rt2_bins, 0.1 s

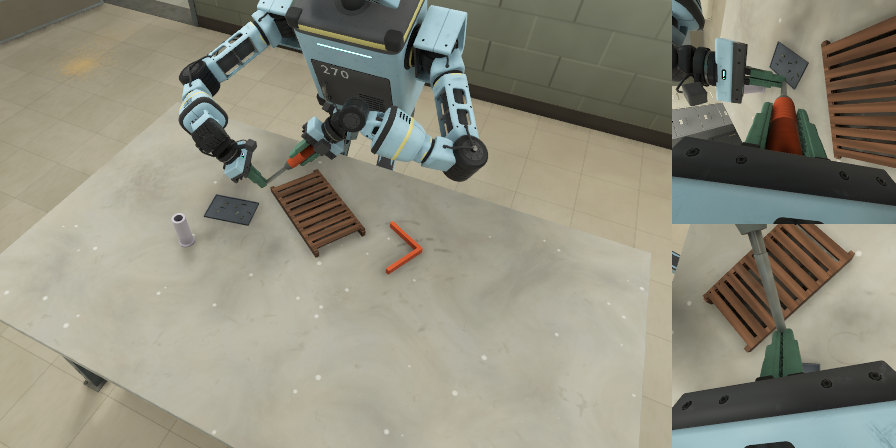R 504 -98 140, -24 52 -82, 91 42 0, 1. L 458 5 238, 29 -65 -71, -29 64 -71, 29. Base. Camera 1301 524 1118, -58 -28 -76, -43 90 0

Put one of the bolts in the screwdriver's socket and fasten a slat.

0 128 128 128 128 128 128 255 128 127 128 128 128 128 255 128 128 128
